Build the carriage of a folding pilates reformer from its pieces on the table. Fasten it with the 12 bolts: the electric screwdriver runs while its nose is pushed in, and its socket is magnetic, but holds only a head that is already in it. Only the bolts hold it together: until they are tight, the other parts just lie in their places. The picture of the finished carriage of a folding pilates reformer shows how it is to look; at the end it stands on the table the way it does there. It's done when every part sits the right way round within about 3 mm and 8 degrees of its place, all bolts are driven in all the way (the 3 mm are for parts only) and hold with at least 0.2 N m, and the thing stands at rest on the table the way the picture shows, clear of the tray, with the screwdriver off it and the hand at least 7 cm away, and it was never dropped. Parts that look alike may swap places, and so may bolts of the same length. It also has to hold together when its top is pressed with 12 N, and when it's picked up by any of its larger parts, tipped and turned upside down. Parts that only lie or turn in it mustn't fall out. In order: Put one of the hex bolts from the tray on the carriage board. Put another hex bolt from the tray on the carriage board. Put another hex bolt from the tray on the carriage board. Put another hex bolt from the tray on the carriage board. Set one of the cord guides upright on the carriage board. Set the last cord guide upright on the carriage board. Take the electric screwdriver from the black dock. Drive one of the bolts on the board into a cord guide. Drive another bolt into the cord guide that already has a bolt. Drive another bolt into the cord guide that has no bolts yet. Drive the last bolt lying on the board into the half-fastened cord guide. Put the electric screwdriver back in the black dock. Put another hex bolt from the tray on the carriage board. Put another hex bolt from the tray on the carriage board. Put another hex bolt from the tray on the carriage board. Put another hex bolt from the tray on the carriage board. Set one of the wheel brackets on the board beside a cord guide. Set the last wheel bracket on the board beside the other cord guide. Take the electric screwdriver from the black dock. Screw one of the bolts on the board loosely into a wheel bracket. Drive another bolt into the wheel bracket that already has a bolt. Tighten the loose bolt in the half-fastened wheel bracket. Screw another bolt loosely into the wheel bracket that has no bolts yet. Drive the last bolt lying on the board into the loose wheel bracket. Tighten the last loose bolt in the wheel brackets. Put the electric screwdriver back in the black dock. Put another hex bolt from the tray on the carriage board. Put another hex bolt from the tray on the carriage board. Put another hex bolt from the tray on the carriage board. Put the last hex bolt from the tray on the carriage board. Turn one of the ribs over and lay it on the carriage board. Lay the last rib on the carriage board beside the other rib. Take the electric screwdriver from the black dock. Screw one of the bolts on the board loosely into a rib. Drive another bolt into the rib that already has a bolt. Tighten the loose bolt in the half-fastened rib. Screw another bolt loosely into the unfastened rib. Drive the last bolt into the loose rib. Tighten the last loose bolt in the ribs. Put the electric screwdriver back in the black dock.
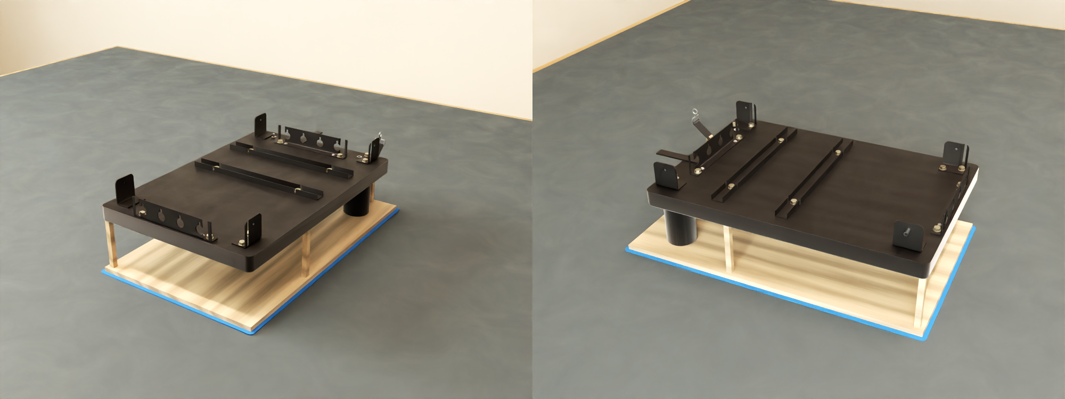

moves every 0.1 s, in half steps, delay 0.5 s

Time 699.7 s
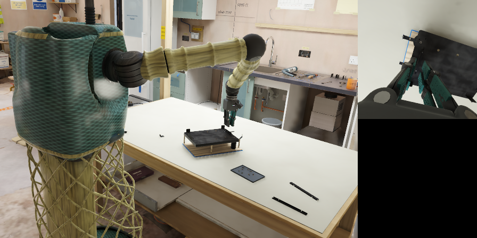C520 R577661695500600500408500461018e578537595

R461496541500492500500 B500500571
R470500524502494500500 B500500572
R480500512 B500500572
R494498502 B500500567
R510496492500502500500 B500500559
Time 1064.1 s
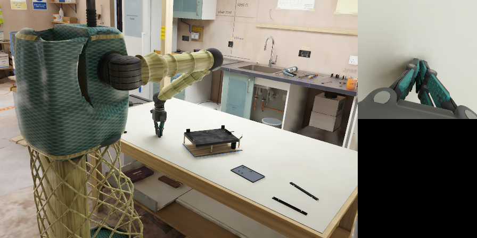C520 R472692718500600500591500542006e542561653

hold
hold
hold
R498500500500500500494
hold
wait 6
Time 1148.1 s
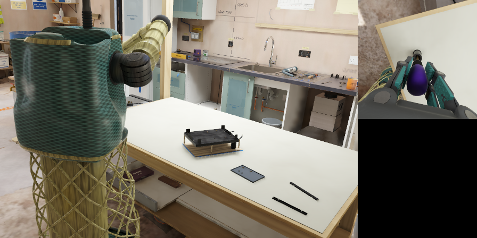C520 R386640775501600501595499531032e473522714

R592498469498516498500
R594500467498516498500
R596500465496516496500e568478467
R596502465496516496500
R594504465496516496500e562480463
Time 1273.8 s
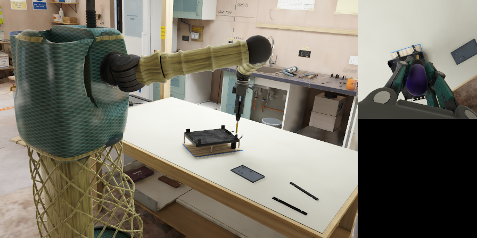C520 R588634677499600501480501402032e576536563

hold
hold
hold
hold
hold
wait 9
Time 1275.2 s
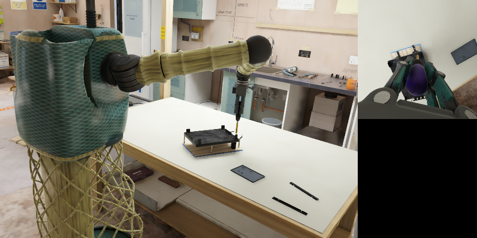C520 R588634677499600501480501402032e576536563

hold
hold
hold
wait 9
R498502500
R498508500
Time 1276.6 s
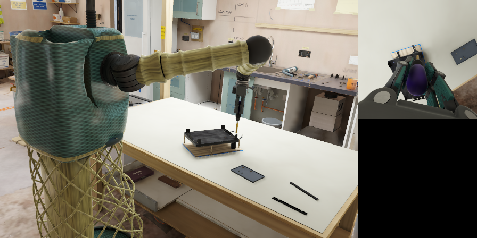C520 R588634677499600501480501402032e576536563

R498514502
R500518502
R500516502
R498508502
hold
hold
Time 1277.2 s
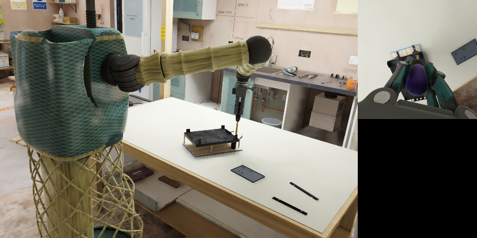C520 R588636677499600501480501402032e577537564

hold
hold
hold
hold
hold
hold
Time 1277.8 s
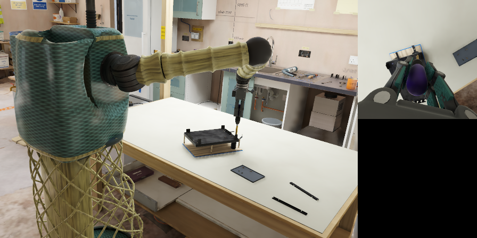C520 R588639677499600501480501402032e577538565

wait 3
R498498500
hold
R498500500
R498500500
R498500500
hold
hold
R500500502
hold
hold
R498500502
hold
R500500502
R500498502
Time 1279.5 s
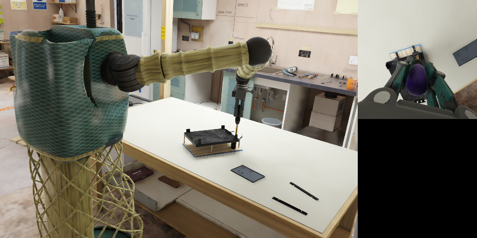C520 R588639677499600501480500402032e577538565

hold
R498500500
hold
hold
hold
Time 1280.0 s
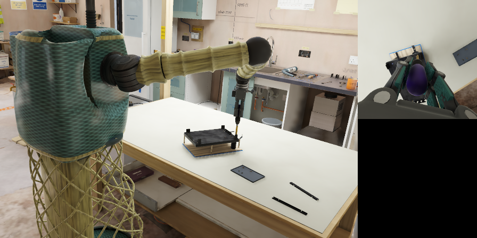C520 R588639677499600500480500402032e577538566

hold
hold
Re496482506
hold
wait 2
R500500498
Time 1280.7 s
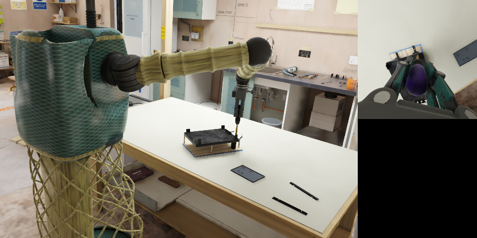C520 R588640677499600501480501402032e577538565

hold
R498500500
R498500502
R498500500
hold
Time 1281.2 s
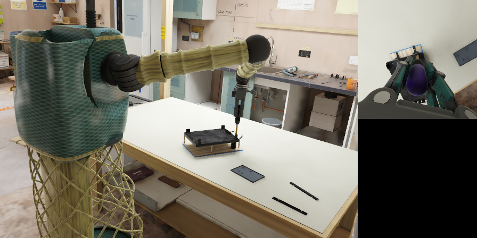C520 R588640677499600501480501402032e577536566

hold
R498498500
hold
Re498492506
hold
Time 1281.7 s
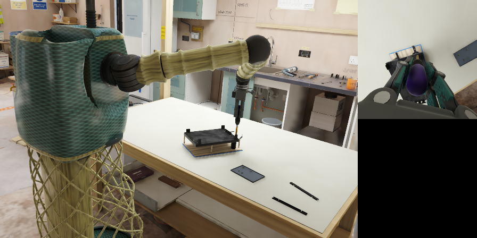C520 R588640677499600501480501402032e577536566

hold
hold
hold
hold
hold
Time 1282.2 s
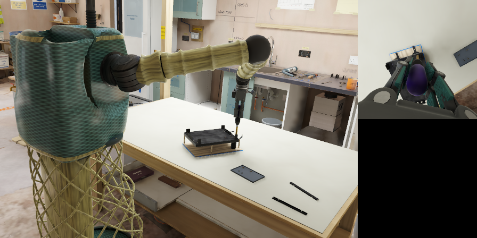C520 R588640677499600501480501402032e576535567

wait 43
R498500498
R498500496
R500500498
R502498500
R502500502
R500500504
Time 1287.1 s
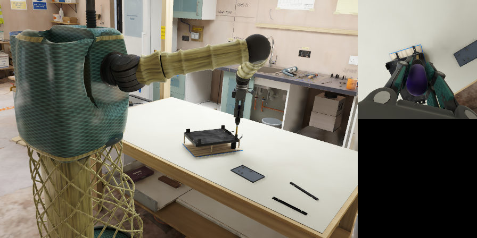C520 R588640677499600501480501402032e576535566

R498500504
R496500504
R496500502
R496500500
R496500498
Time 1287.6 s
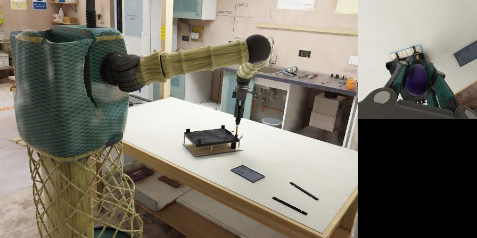C520 R589640677498600501480501402032e576536567

R498498498
hold
R500500498
hold
R500500500
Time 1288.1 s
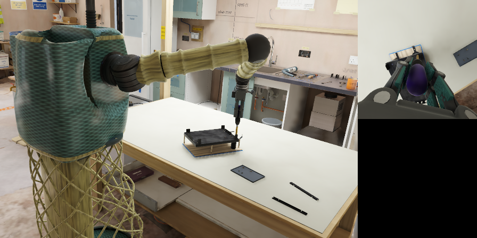C520 R588640677500600501480501402032e576535567

hold
R498498502
hold
R498500500
hold
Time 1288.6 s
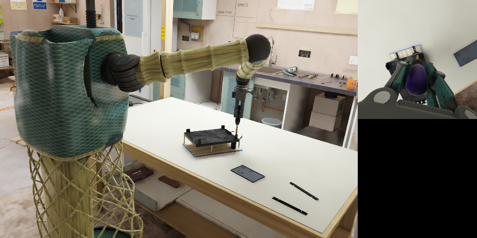C520 R588640677499600501480501402032e576535567

hold
hold
hold
Re496486508
hold
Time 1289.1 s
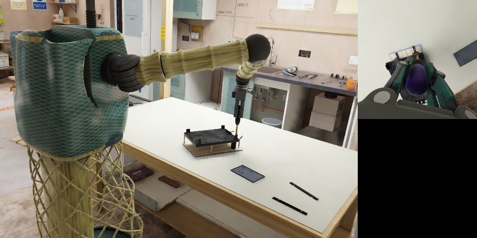C520 R588640677499600501480501402032e576535567

hold
hold
R498506500
R498510502
R498512502
hold
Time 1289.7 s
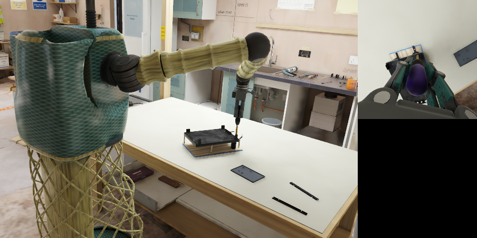C520 R589640677499600501480501402032e576533568

R500508500
hold
hold
R498508500
hold
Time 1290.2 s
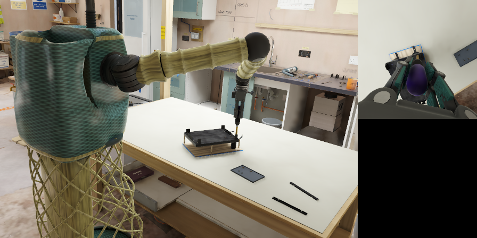C520 R588641677499600501480501402032e576534569

hold
R500504500
R500502500
R498498500
R498494500
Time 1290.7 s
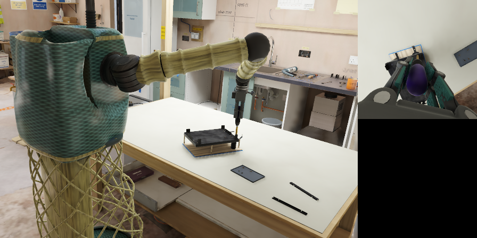C520 R588642677499600501480501402032e576534568

hold
hold
hold
hold
hold
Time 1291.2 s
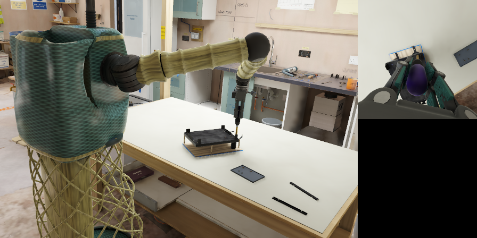C520 R588641677499600501480501402032e576534568

hold
hold
hold
hold
hold
hold
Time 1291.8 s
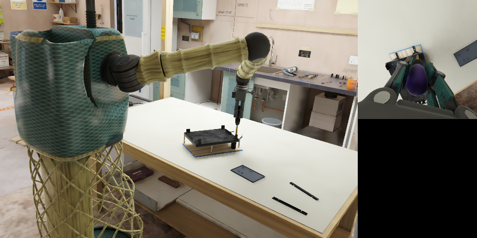C520 R589641677499600501480501402032e576534568

hold
hold
hold
hold
hold
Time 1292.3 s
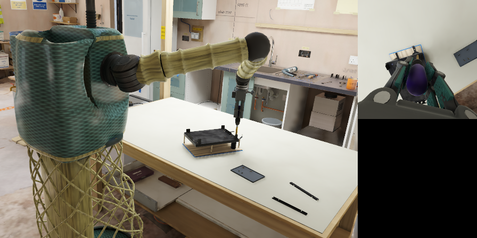C520 R589641677499600501480501402032e576534568

hold
hold
hold
hold
hold
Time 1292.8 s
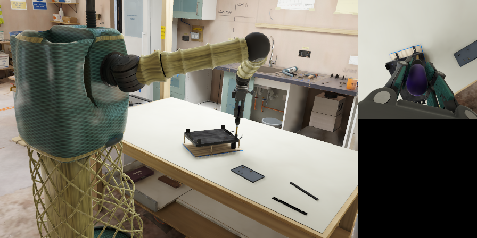C520 R589641677499600501480501402032e576534568

hold
hold
R498494500
R498492500
R498488500
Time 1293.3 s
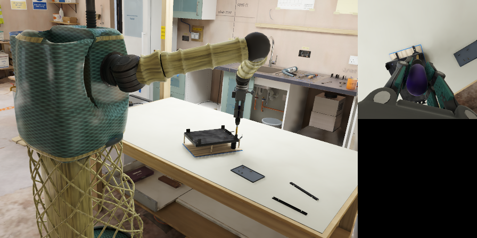C520 R589641677499600501480501402032e576534568

R496484500
R494482498
R490484492504500498500
R478486482510500498500
R464488470514500496500
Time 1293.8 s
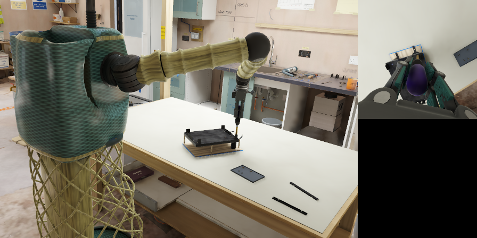C520 R589640677499600501480501402032e576533568

R449490461518500494500
R443492459520500494500
R450496463518500496500
R462500474512500498500
R478504486508500498500
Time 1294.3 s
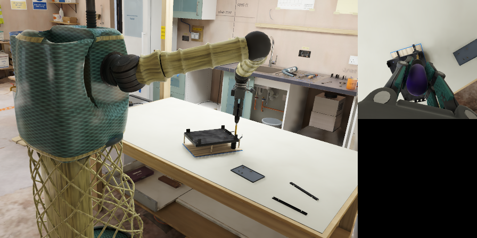C520 R585637675500600506480506402032e575533559

R488504494
hold
hold
hold
hold
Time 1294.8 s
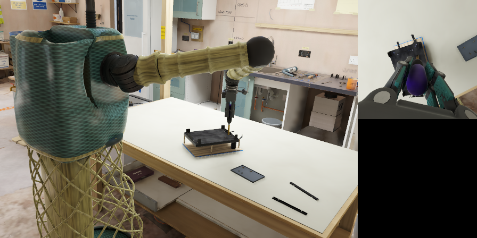C520 R573636666506598521481522404032e573536541

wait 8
R500500500502498504500
R502506500502498508500
R502510502502500510500
R504512504502500510500
R502510504502498506500
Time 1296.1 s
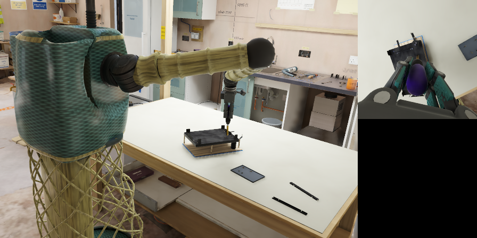C520 R572637665506597522481523405032e573537541

R500506502500498504500
hold
R498498502
hold
hold
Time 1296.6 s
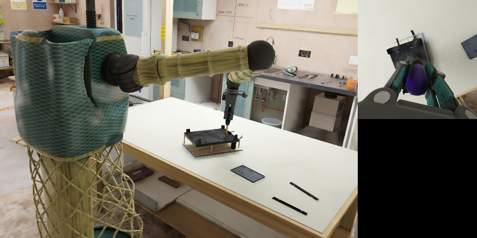C520 R573640666498597524480523405032e574539540

hold
hold
hold
hold
hold
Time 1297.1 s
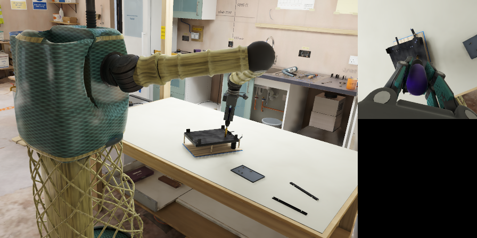C520 R573641666497597523480522405032e574539541

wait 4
R498500502
hold
R498500502
R498500502
hold
R498500502
R498500512494500500500
R496496528482500498500
R495496542472500496500
R495498546468500496500
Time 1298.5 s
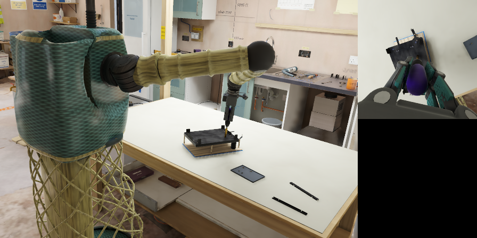C520 R573641666497597523480522405032e574539542

R495502546470500496500
R495506542472500496500
R497508542474504496500
R497510542474512494500
R495508540474518492500
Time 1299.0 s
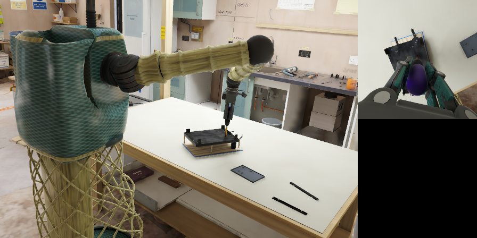C520 R573640672498600507480507402032e575531562

R496512536478524490500
R496512532480526490500
R498514528482524488500
R496514528484526486500
R498514524486528484500
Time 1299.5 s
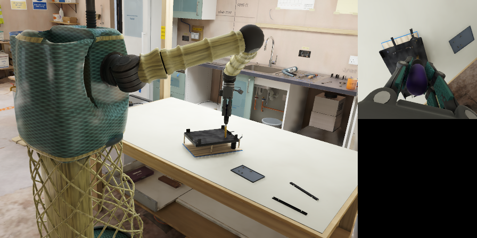C520 R572642684500598478474479406032e571527594

R498510518490514490500
R498506508498488504500
R500502502502472514500
R500500498502468518500
R500500500502466518500
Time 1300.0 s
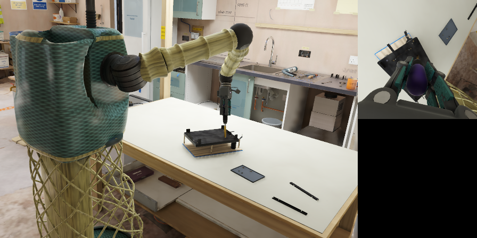C520 R571645692502590457449464422032e565528617

R500500500502466518500
R500500500502466518500
R500500500502466518500
R500500500502466518500
R500502500500466518500
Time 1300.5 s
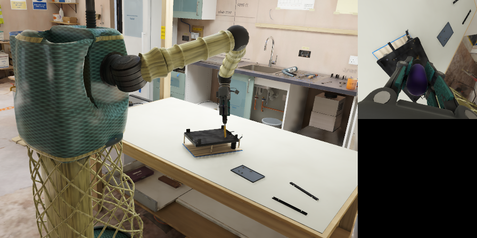C520 R571645693502588453465457417032e565531618

R500502502500468516500
R500500500502468516500
hold
R500500498504508496500
R500500500504526486500
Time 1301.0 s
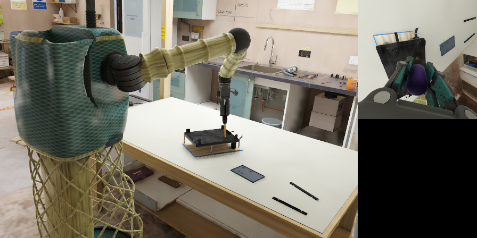C520 R571645693501588453502453412032e567534617

R500500500502530482500
R500498496504532482500
R500498494506532482500
R500496488510530484500
R502492482516530486500
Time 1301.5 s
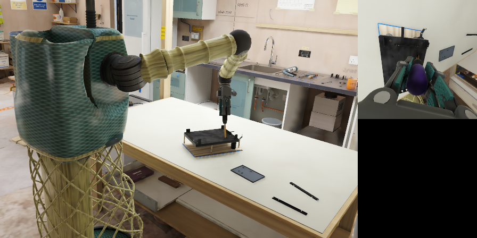C520 R571645693501588453514453413032e567534616

R502490478520528488500
R502492476520524490500
R502492476518512496500
R502494478518496502500
R502494478518484506500
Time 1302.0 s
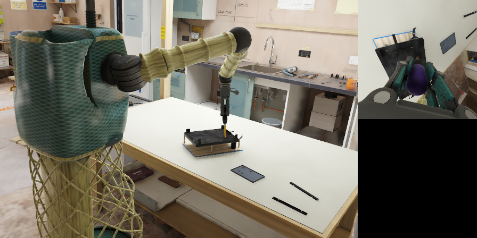C520 R571644691501591458480459411032e568530610

R502496476518478508500
R502498482514482506500
hold
hold
hold
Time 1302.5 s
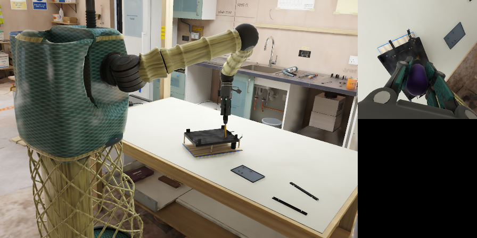C520 R572642685501597474470476408032e572527593

hold
R500500500e506512490
hold
hold
hold
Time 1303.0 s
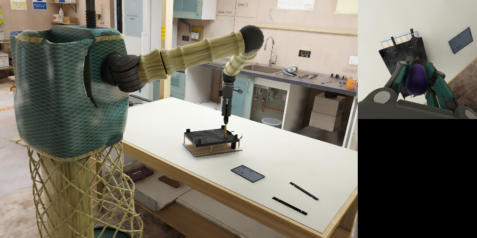C520 R572641682500598481479482404032e573528587

R498500500
R498498500
R500496500
R500492500
R500486502
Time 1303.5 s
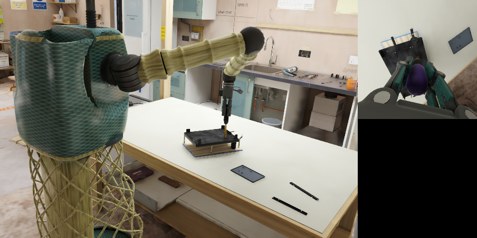C520 R572641682499598482479482404032e574530586

R498482500
R498482500
R502482492506500500500
R506482484512500500500
R510482472518500502500
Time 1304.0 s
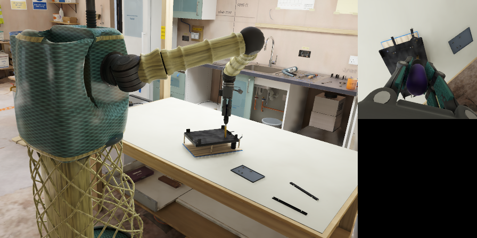C520 R572641682500598482479482404032e574529585

R512484468522500502500
R510488472518500502500
R506494482512500502500
R504498492
R500498498502500500500
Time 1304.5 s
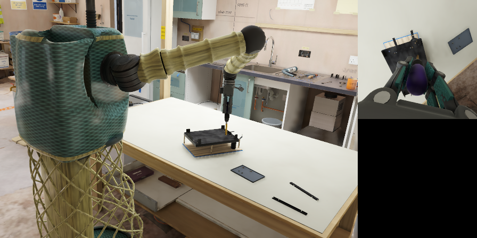C520 R573636680500599488480489403032e574528574

hold
hold
hold
hold
hold
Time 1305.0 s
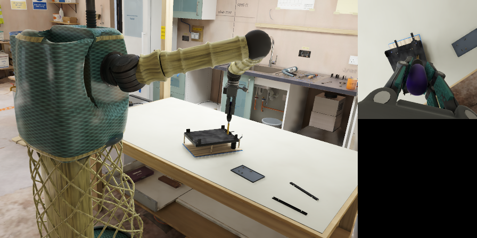C520 R575635674499600501480501402032e575531562

hold
hold
hold
hold
hold
hold
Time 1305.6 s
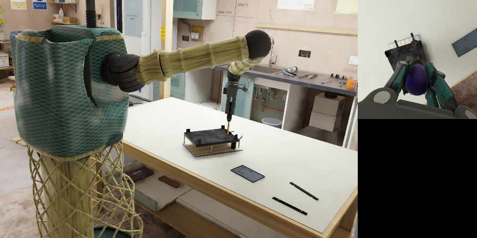C520 R575635674499600501480501402032e575531562

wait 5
R500496500500504500500
R502496500500512500500
R506496500500522500500
R508496502500530500500
R510494502500538500500
R512494502500544498500
R514494504500546498500
